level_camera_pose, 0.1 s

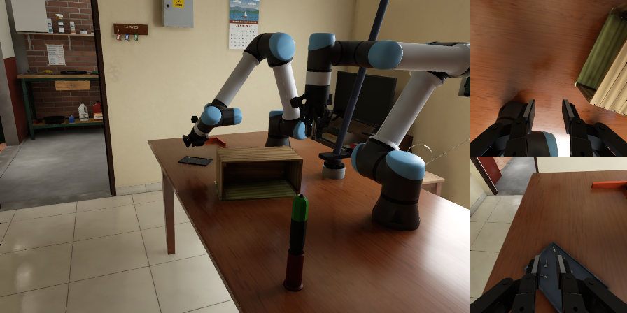R -204 463 1589, -40 64 65, 88 8 47, 22. L 259 259 1065, 1 100 0, -50 0 87, 39. Camera 561, 1 31 95, 100 -2 0
R449616647460564565588508547022 L565565516501600500450500587039

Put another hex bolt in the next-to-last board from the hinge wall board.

R446624649459561568586501551022
